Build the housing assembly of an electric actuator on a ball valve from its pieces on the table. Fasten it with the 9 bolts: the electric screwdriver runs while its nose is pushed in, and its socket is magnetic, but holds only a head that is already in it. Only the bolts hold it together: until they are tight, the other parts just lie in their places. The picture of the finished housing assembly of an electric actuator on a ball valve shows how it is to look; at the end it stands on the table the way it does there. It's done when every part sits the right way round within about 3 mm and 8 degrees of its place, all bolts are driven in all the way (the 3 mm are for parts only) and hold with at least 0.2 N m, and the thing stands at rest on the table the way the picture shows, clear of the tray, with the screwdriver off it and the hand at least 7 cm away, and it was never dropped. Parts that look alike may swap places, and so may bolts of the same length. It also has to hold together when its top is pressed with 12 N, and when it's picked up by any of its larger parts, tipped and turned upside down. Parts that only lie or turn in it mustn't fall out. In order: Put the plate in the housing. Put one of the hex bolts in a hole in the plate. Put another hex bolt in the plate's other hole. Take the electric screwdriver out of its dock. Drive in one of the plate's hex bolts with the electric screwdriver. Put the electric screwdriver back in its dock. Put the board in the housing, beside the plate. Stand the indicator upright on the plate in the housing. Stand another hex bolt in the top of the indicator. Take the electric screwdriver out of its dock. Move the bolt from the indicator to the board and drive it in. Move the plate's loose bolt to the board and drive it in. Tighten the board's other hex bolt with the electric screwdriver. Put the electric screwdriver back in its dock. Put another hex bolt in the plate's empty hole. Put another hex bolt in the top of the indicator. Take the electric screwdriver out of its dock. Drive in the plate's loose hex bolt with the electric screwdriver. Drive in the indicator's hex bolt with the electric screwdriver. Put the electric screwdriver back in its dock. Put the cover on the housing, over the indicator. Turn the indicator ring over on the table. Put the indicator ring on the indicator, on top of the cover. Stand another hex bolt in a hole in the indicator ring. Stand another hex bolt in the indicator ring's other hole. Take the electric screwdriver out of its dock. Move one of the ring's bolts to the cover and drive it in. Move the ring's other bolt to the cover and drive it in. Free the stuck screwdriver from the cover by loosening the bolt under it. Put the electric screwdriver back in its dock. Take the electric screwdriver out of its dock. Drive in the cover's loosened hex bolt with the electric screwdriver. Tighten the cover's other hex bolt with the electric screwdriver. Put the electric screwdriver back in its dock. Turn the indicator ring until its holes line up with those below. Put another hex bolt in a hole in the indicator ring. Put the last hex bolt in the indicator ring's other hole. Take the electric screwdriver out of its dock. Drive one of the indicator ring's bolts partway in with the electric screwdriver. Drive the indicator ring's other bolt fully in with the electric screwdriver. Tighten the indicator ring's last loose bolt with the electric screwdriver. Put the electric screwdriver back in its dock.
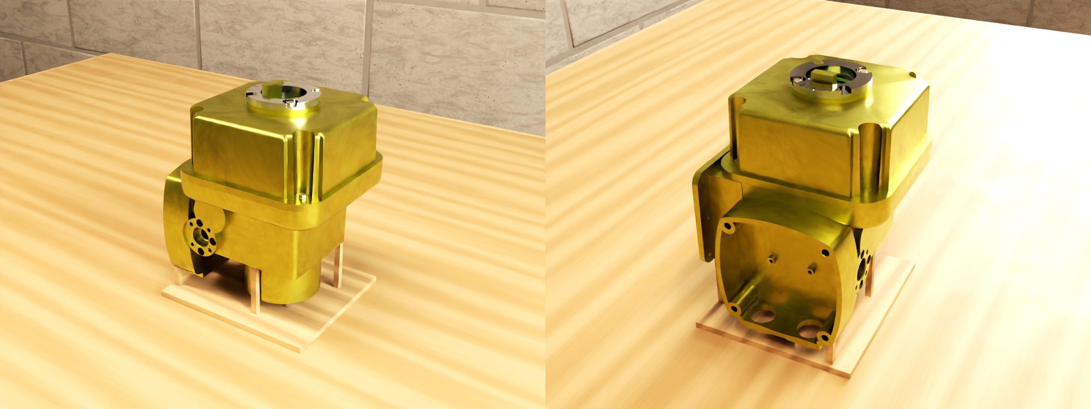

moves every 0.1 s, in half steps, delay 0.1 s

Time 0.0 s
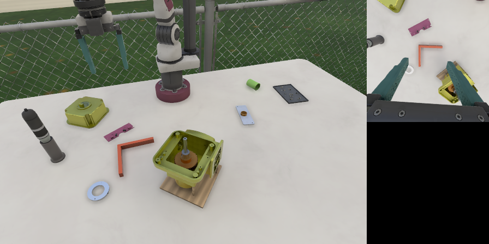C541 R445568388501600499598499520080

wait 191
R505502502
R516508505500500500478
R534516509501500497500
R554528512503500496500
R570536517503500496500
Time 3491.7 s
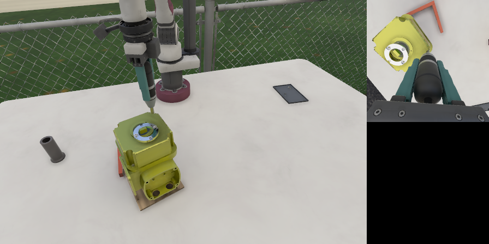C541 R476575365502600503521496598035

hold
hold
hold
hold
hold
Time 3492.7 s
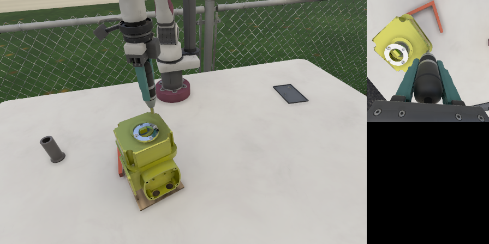C541 R476575365502600504521496598035

R500504509
R501504511520500496500
hold
hold
R501506511
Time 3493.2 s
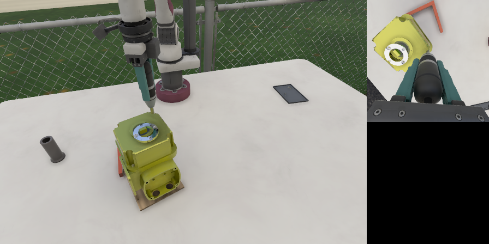C541 R476575365502600504522495598035

hold
hold
hold
hold
hold
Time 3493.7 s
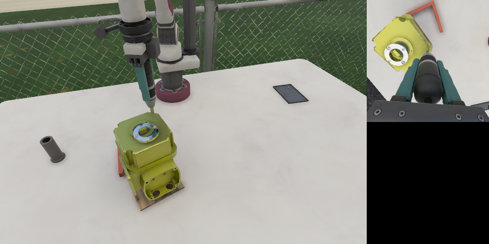C541 R476575365502600504522495598035

hold
hold
hold
hold
R501506511523500497500
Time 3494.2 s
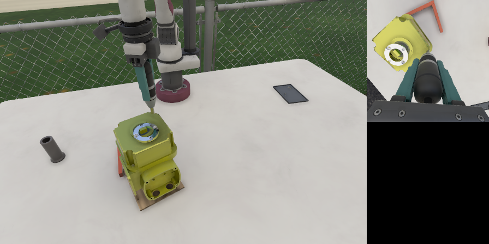C541 R476575365502600504522495597035

hold
R502506512525500496500
hold
R481502490519490501490
R497508506521498498490
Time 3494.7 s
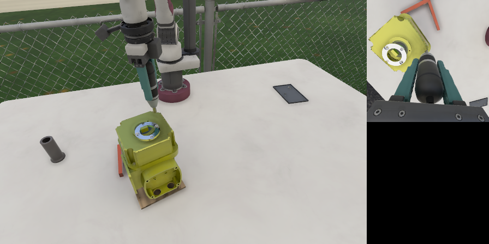C541 R476574365503600507522493597036

R500510509520500498490
R500510509519500497490
hold
hold
R499508507
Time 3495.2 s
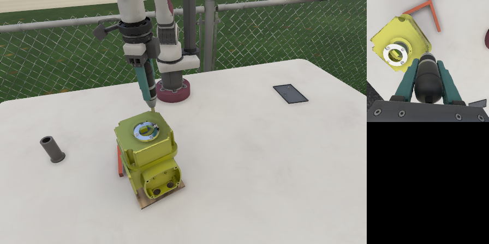C541 R476574365503600507522492597037

hold
hold
hold
hold
hold
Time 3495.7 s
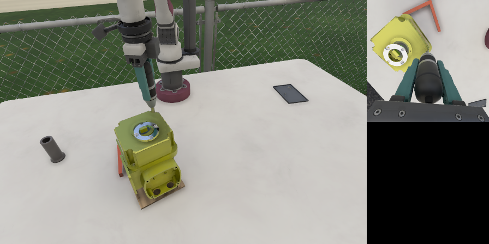C541 R476574365503600508522492597036

hold
hold
hold
R500510509
hold
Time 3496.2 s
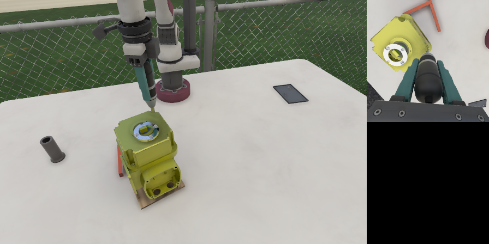C541 R476574365503600508522492597036

hold
hold
hold
hold
hold
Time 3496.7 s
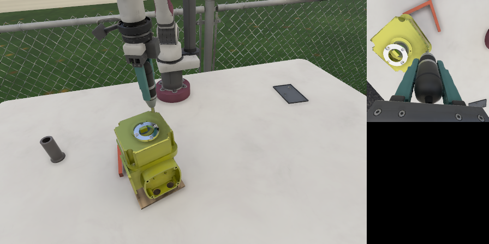C541 R476574365503600507522492597036

hold
hold
hold
hold
hold
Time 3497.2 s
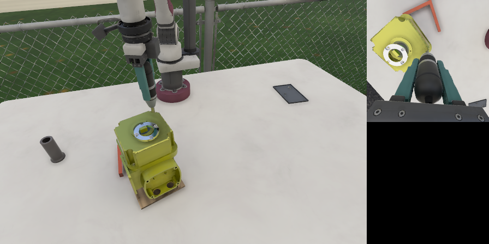C541 R476574365503600507522492597036

hold
hold
hold
hold
hold
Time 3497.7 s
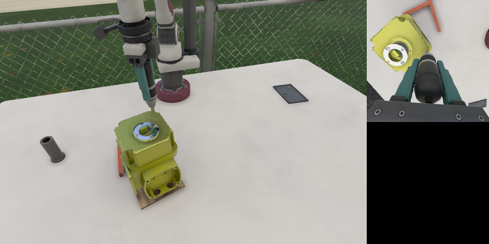C541 R476574365503600507522492597036

hold
hold
hold
hold
hold
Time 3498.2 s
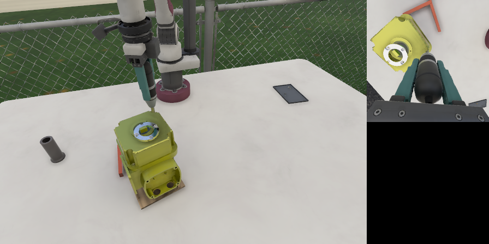C541 R476574365503600507522492597036

hold
hold
hold
hold
hold
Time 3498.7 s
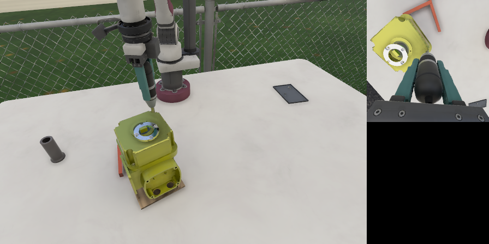C541 R476574365503600507522492597036

hold
hold
hold
hold
hold
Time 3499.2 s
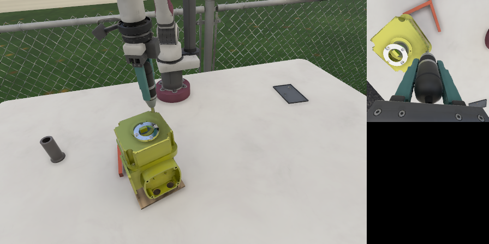C541 R476574365503600507522492597036

hold
hold
hold
hold
hold
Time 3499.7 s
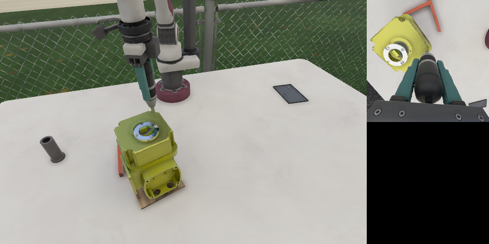C541 R476574365503600507522492597036

hold
hold
hold
hold
R500510509519500497500
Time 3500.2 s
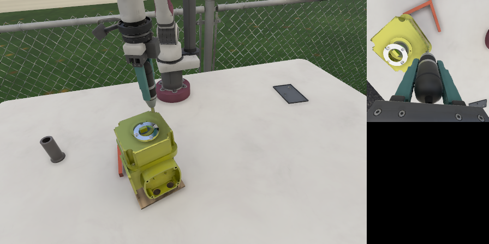C541 R476574365503600507522492597036

R501510511515500499500
R500510513511498499500
R500510513509498500500
R502510512509498500500
R502508512507500501500
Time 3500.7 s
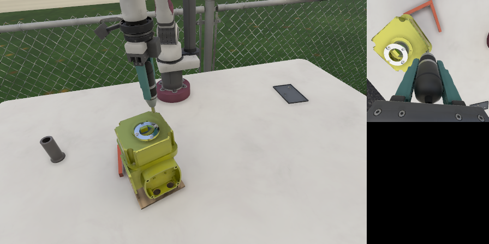C541 R476575367502600504521496598036

R501506511507502501500
R500506509506500503500
R500506509505498502500
R500504509504500503500
R500504509502500504490
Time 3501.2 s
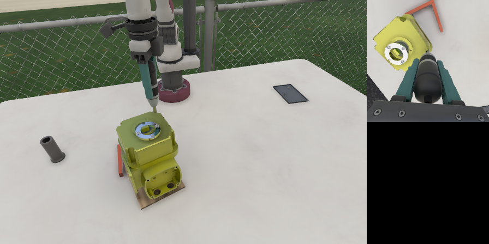C541 R477576369501600499522501598035

R499504510502500504500
R499504510499500503500
R498504508499500503500
R499504507500500504500
R498504505499500503500
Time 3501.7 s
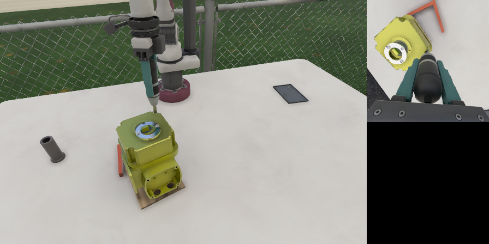C541 R477576370499600493522507597035

hold
R498504501
hold
hold
hold
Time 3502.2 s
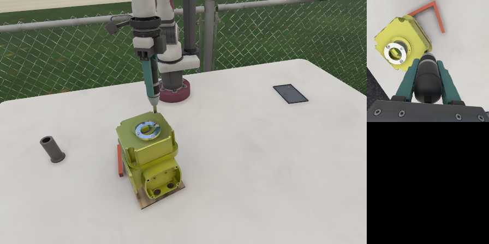C541 R477576371498600493521507598035

hold
hold
hold
R498506501
R498502501
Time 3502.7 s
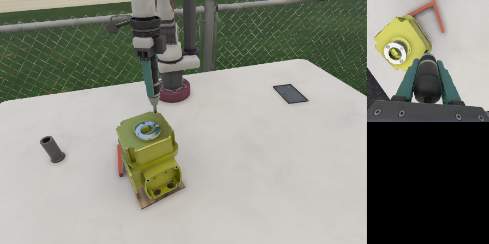C541 R477576371498600493521507597035

hold
R496504502
hold
hold
hold
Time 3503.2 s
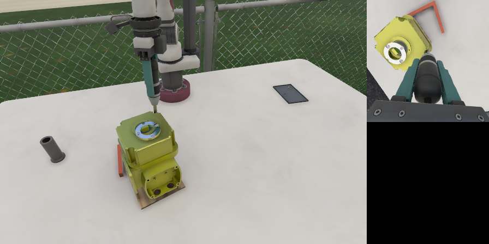C541 R477576371498600494521506598035

hold
hold
hold
hold
hold
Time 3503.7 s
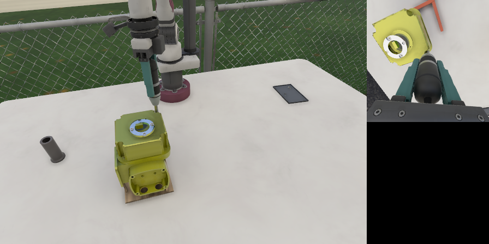C541 R477576371499600493521507597035

hold
hold
hold
hold
hold
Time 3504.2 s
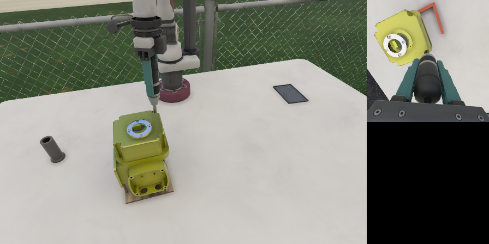C541 R477576371498600494522507597035

R500504500
R500502500
hold
hold
hold
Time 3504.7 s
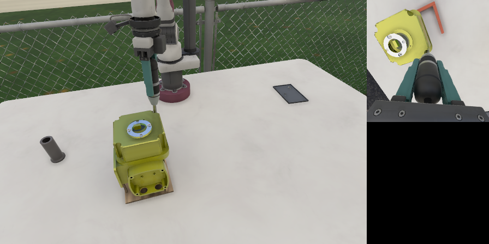C541 R477576371497600493522507597035

hold
hold
hold
hold
hold
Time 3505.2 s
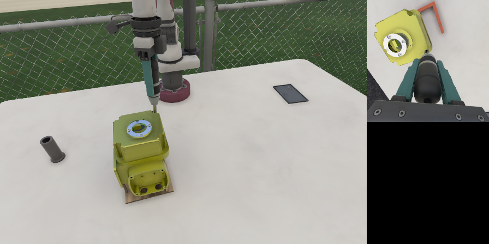C541 R477576371498600493522507597035

hold
hold
hold
hold
hold
